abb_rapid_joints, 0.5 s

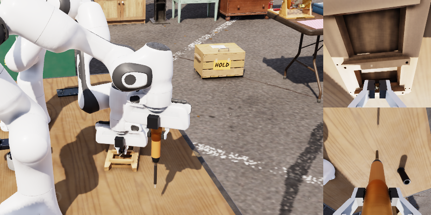R joints 1 -29 -7 153 -4 56 -64, 432 -403 296, 0 1 -100, 87 -50 0, 34. L joints 25 32 26 126 -29 28 -41, 386 -78 50, 0 0 -100, 91 -40 0, 6. Camera 111 -1511 940, 26 86 -43, 96 -28 2
T_ROB_R: MoveAbsJ [0.6,-28.8,-7.2,152.8,-3.7,55.9,-63.6], vmax, fine, tool0;
T_ROB_R: g_MoveTo 34.5;
T_ROB_L: MoveAbsJ [25.0,32.2,25.8,125.5,-28.8,28.3,-40.7], vmax, fine, tool0;
T_ROB_L: g_MoveTo 6.1;

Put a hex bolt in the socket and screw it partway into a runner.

T_ROB_R: MoveAbsJ [0.7,-28.8,-7.2,152.6,-3.7,56.2,-63.6], vmax, fine, tool0;
T_ROB_R: g_MoveTo 0.0;
T_ROB_L: MoveAbsJ [24.0,30.8,27.0,125.8,-27.5,29.5,-41.6], vmax, fine, tool0;
T_ROB_L: g_MoveTo 6.4;
